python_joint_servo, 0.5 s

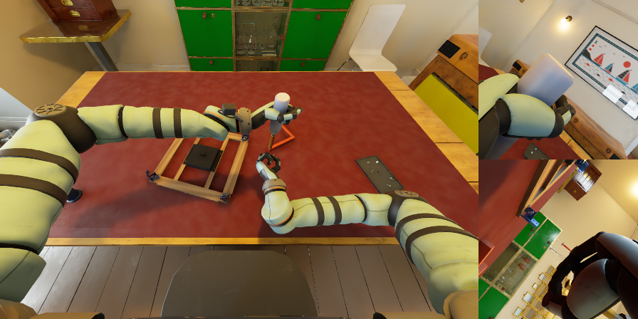R joints 49 42 -80 125 -11 -108 44, 474 -117 99, 83 -54 -9, 55 83 6, 0, tips 15 35 90, 16 44 91, 5 38 53. L joints 87 40 -82 100 48 23 106, 442 -141 279, -56 -83 1, -82 56 -13, 0, tips 30 -55 86, 16 -30 59, 5 -29 59. Torso joints 193. Base. Head 0 46. Camera 170 -1 539, 55 0 -84, 0 -100 0
right.servo_j([0.851, 0.731, -1.394, 2.184, -0.186, -1.893, 0.769])
right.gripper.move(0.000)
right.move_thumb(0.015, 0.035, 0.090)
right.move_index(0.016, 0.044, 0.091)
right.move_middle(0.005, 0.038, 0.053)
left.servo_j([1.521, 0.699, -1.439, 1.739, 0.840, 0.393, 1.848])
left.gripper.move(0.000)
left.move_thumb(0.030, -0.055, 0.086)
left.move_index(0.016, -0.030, 0.059)
left.move_middle(0.005, -0.029, 0.059)
torso.move(0.193)
base.move(0.000, 0.000, 0.000)
head.move(-0.002, 0.802)

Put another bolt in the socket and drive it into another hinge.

right.move_thumb(0.016, 0.039, 0.088)
right.move_index(0.017, 0.040, 0.089)
left.servo_j([1.280, 0.639, -1.157, 1.811, 0.985, 0.080, 1.679])
left.move_thumb(0.028, -0.059, 0.083)
left.move_index(0.018, -0.038, 0.045)
left.move_middle(0.005, -0.040, 0.047)
head.move(-0.004, 0.802)
